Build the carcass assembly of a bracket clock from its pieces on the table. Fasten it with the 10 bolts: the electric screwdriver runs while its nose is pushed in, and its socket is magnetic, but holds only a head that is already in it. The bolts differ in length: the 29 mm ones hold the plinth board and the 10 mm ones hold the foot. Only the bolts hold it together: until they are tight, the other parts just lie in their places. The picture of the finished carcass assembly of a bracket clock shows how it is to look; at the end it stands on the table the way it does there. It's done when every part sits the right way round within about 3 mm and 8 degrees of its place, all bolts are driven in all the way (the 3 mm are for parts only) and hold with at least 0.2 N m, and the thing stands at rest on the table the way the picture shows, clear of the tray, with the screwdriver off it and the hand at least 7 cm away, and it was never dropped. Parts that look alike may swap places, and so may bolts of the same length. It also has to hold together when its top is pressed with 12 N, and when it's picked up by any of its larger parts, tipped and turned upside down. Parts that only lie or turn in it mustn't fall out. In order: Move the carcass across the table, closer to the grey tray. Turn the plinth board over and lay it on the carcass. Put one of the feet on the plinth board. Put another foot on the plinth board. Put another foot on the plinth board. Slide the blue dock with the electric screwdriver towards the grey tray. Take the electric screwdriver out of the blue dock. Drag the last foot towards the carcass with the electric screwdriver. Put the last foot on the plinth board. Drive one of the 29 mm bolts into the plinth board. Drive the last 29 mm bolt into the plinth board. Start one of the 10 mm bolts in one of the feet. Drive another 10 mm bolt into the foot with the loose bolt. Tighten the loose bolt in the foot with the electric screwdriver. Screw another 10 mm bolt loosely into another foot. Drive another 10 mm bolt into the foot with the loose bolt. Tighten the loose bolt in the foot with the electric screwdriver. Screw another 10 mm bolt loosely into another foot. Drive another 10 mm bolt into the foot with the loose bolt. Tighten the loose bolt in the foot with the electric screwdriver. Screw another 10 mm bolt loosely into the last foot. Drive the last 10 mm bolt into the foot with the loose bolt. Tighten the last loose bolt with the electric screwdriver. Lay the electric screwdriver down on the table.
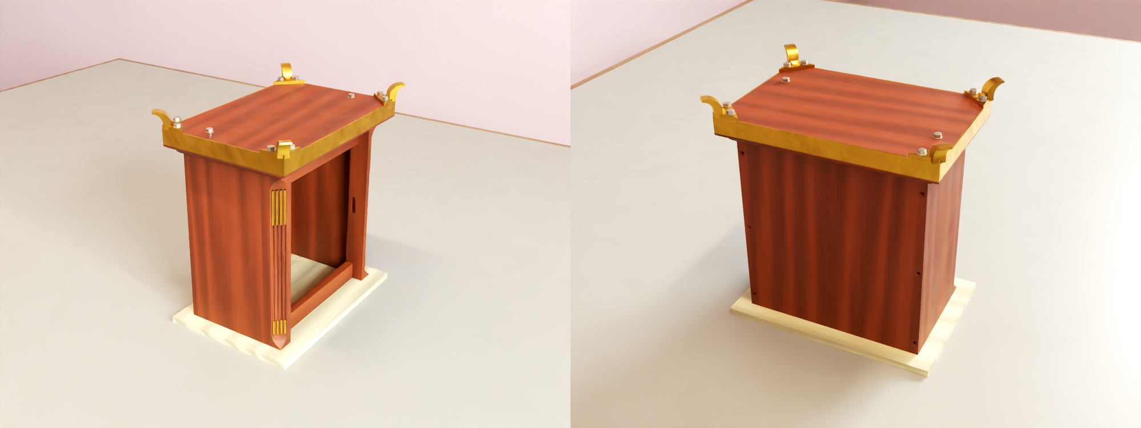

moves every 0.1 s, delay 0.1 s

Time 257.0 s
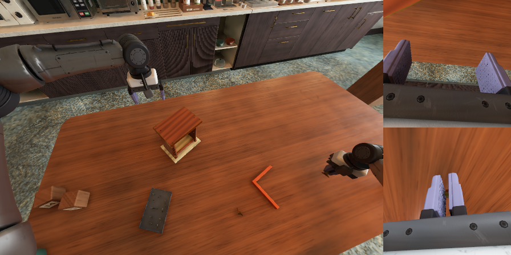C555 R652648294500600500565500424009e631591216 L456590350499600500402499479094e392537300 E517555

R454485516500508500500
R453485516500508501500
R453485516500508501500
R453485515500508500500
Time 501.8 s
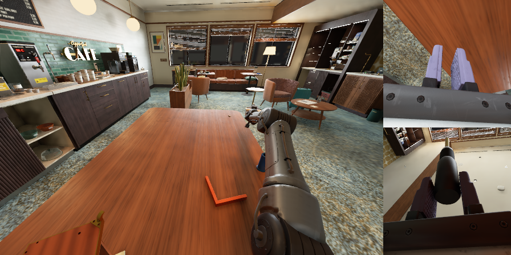C529 R613583476542505591409500542034e578554359 L357599188500600499570499428016e423555139 E426529

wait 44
R497502502500499500500
R488508506499497500500
R480514510497495501500
R475517511497493501500
R475517511497493501500
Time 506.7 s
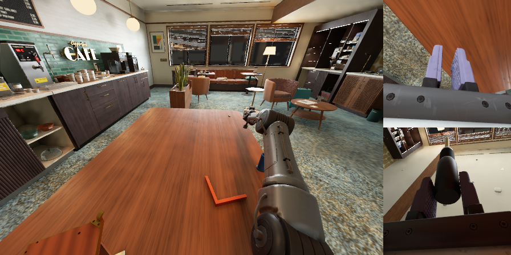C529 R609587478538508592407500538034e576556360 L357599188500600499570499428016e422555139 E426529

R475518511497493501500
R475517512496493501500
R474517512496493501500
R476516511497494501500
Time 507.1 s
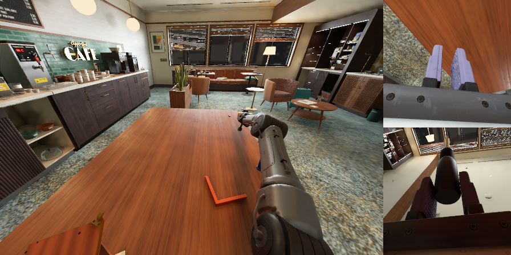C529 R598595483528515595404500528034e574563362 L357599188500600499570499428016e422555140 E426529

R479514509498495501500
R485509507498496501500
R493504504
hold
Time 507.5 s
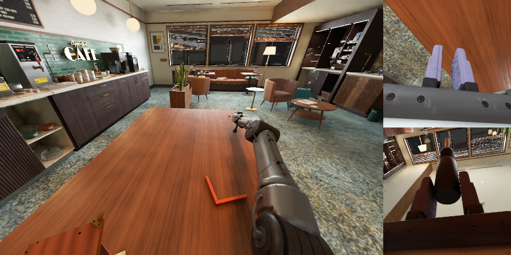C529 R590601487520520596402500520034e570569364 L357599188500600499570499428016e423555139 E426529

R500498501
hold
hold
hold
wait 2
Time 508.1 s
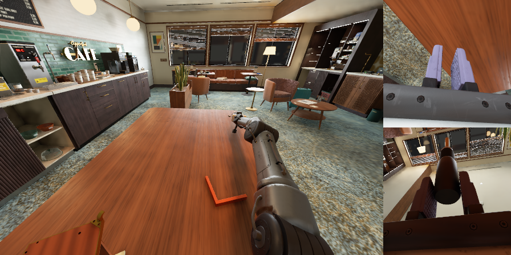C529 R589601487519521596402500520034e570570364 L357599188500600499570499428016e422555139 E426529

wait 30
Re496500501
hold
Re494499502
hold
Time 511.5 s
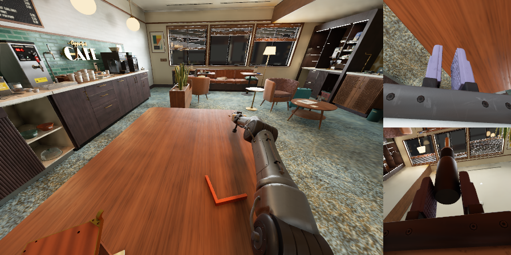C529 R589601487519521596402500520034e569569365 L357598188500600499570499428016e423554140 E426529

Re494499502
hold
Re494499502
hold
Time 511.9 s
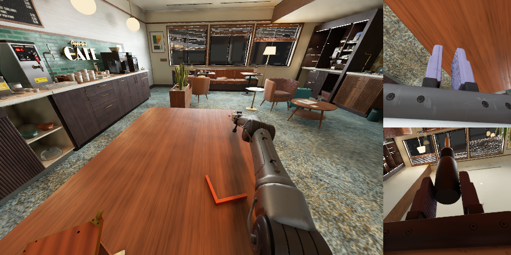C529 R589600487519521596402500520034e567568365 L357597188500600499570499428016e423554140 E426529

Re494499502
R500499501
Re494499502
hold
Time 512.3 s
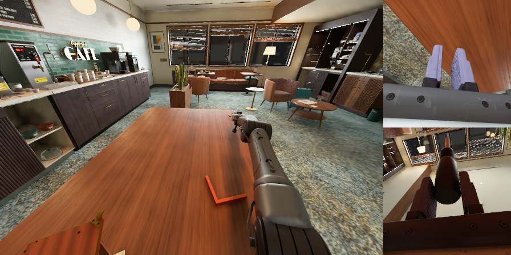C529 R589600487519521596402500520034e565568366 L357598188500600499570499428016e423554140 E426529

Re493500502
R500501501
R500505502
R500512503
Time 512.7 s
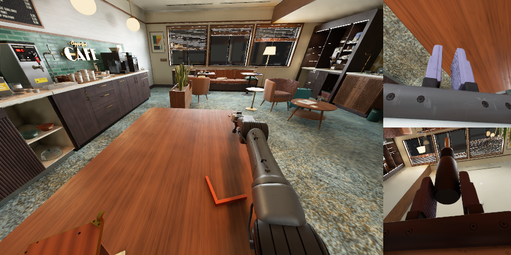C529 R589601487519521596402500520034e562569366 L357599188500600499570499428016e423555139 E426529

R500517503
R500517503
R499514503
R501510502
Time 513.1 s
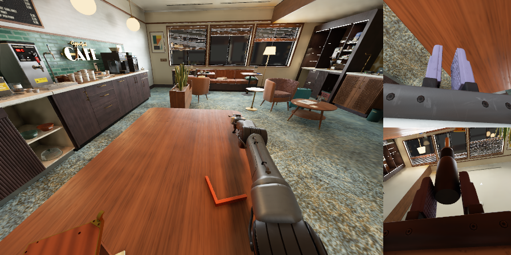C529 R588608488519521596402500520034e564577366 L357599188500600499570499428016e423555139 E426529

R502506502
R502505501
R498503501e502510499
R495502502
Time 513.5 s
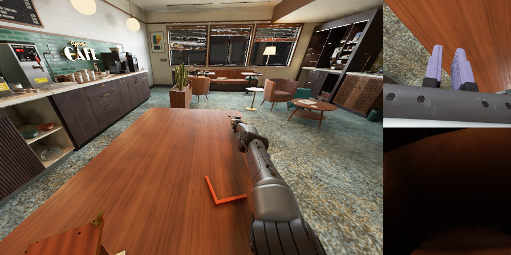C529 R589612489519521596402500520034e565583366 L357599188500600499570499428016e422555139 E426529

R493501502
R492500503e499507500
R491498504501499500500
R491498503e497508500
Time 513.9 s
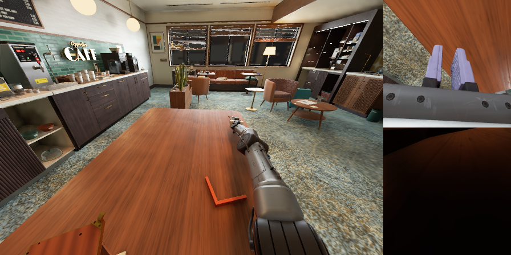C529 R587614489520520596402500520034e565587366 L357600188500600499570499428016e422555139 E426529

R490498503501496500500
R491499502500492500500e502505500
R494500502500490499500
R493500501500490500500e508504498
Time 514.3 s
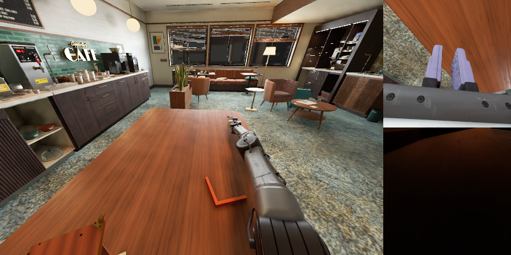C529 R583614490514520597401499515034e565590365 L357600188500600499570499428016e423555139 E426529

R490499500500490500500
R488498499500489500500
R485498498500488501500
R483498497501490500500
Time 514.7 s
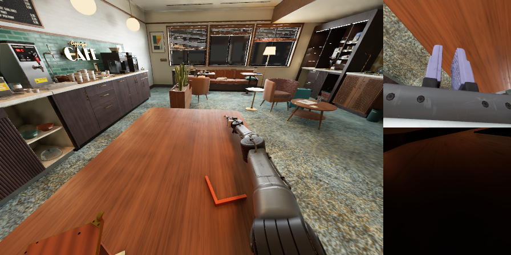C529 R579613490500521598400500500034e568590364 L357599188500600499570499428016e422555139 E426529

R481498497501490500500
R482498496501490500500
R482499495501490501500
R485503493500490500500e511508495
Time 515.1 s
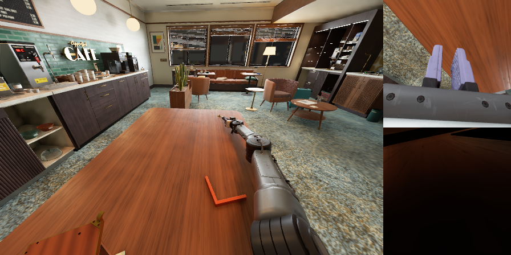C528 R571613489485520597401500485034e573590363 L357599188500600500570500428016e422555139 E426529

R503500499501500500500
hold
hold
hold
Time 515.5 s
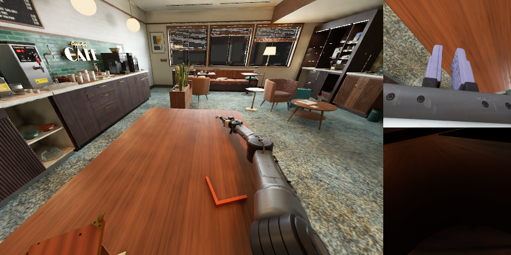C528 R568612488481520596402501481034e574590363 L357600188500600500570500428016e423555139 E426529

hold
R501500499501500500500
hold
R501500499501500500500
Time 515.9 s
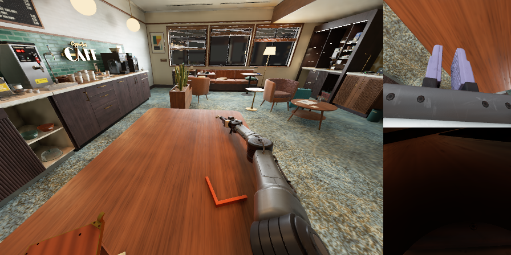C528 R568612488481520596402501481034e573590363 L357599188500600500570500428016e423555139 E426529

hold
hold
hold
R500500499501500500500
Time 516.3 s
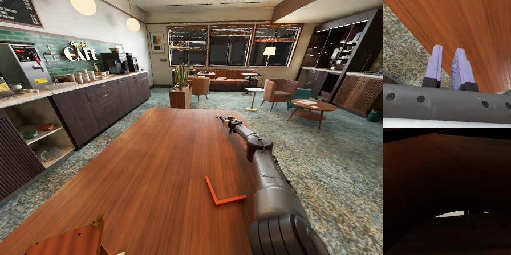C528 R567611488481520596402501480034e573590363 L357599188500600500570500428016e422555139 E426529

hold
hold
hold
hold
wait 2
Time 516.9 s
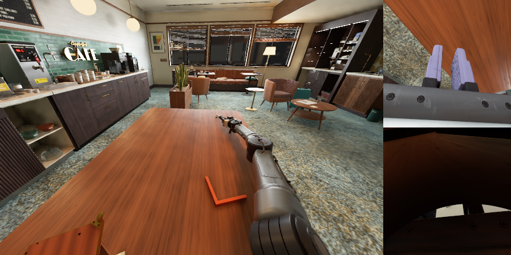C528 R567611489481519596402502480034e573589363 L357599188500600500570499428016e422555139 E426529

hold
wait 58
R501500500
R501496500 L500495500
R501489500e500488500 L500488500e500488500
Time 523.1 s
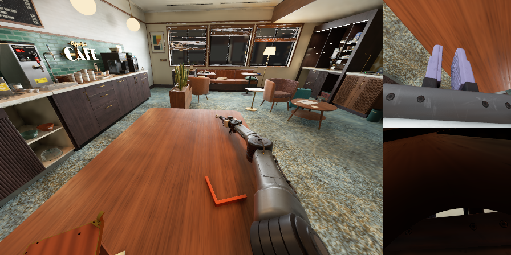C529 R567611488481519596402502480034e573589363 L357599188500600499570499428016e422555139 E426529

R500479501e499479500 L500481501e500479500
R499472501e500474499 L499476502e499473500
R500471500e502473499 L499473501e499471500
R500468499e501469499 L500469500e499468499
